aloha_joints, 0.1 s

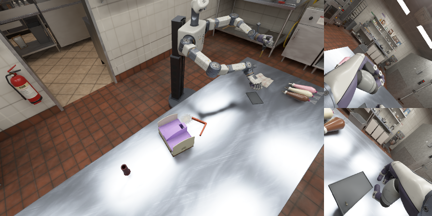R joints 76 24 -90 76 26 -78 86, 725 -167 103, 21 -18 -96, 88 -39 26, 3, tips 18 34 106, 18 60 108, 7 43 74, -10 40 66, -21 39 59. L joints 91 55 -97 98 -53 -11 -128, 685 138 381, 30 -95 3, -95 -30 -5, 0, tips 18 -32 122, 21 -41 122, 5 -34 117, -10 -39 74, -22 -38 72. Torso joints 651. Base. Camera 626 -1421 1075, -39 54 -75, 85 52 -7
[1.580, 0.964, -1.687, 1.707, -0.932, -0.201, -2.240, 0.00, 0.018, -0.032, 0.122, 0.021, -0.041, 0.122, 0.005, -0.034, 0.117, -0.010, -0.039, 0.074, -0.022, -0.038, 0.072, 1.333, 0.417, -1.579, 1.323, 0.453, -1.360, 1.503, 0.03, 0.018, 0.034, 0.106, 0.018, 0.060, 0.108, 0.007, 0.043, 0.074, -0.010, 0.040, 0.066, -0.021, 0.039, 0.059, 0.651, 0.000, 0.000, 0.000]

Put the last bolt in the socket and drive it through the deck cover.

[1.592, 0.966, -1.698, 1.709, -0.922, -0.198, -2.247, 0.00, 0.022, -0.050, 0.116, 0.015, -0.025, 0.112, 0.005, -0.033, 0.117, -0.010, -0.040, 0.066, -0.022, -0.039, 0.060, 1.297, 0.312, -1.509, 1.200, 0.514, -1.502, 1.620, 0.03, 0.018, 0.034, 0.107, 0.018, 0.060, 0.108, 0.006, 0.044, 0.074, -0.010, 0.040, 0.065, -0.022, 0.039, 0.059, 0.651, 0.000, 0.000, 0.000]
